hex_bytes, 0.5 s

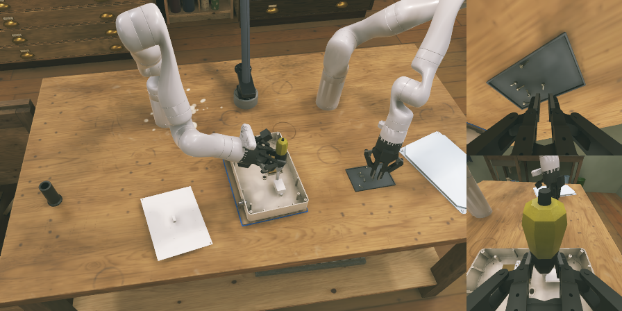R 136 971 744, 84 51 19, 23 -1 -97, 32. L 491 1082 767, -9 96 -26, 94 0 -34, 13. Camera 1131, 0 79 61, 100 0 0

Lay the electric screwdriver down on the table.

8017FF801800800800B7F7B87FE7CB7A8AB5633D90
